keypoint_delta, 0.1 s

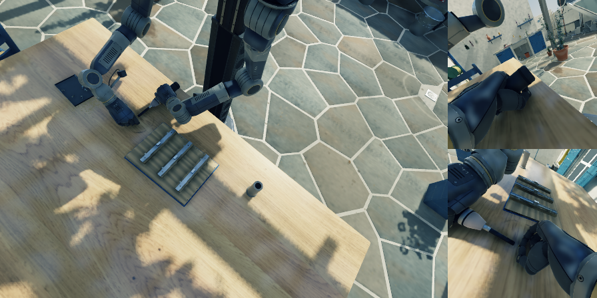R -243 912 540, 19 97 14, 67 -2 -74, 0, tips 18 39 106, 20 52 107, 7 45 63, -10 43 56, -22 42 51. L -116 919 704, -10 87 49, 61 44 -66, 0, tips 36 -65 102, 20 -35 71, 5 -34 71, -9 -30 67, -21 -29 66. Base. Camera 907, 15 89 42, 99 -17 0

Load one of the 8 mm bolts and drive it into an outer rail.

R500502500501499500501499500t500505497i500495497m500499501r500499500l500500500 L495499495502499503502499502t497491494i502492485m501491485r499490483l499489478 B500500500
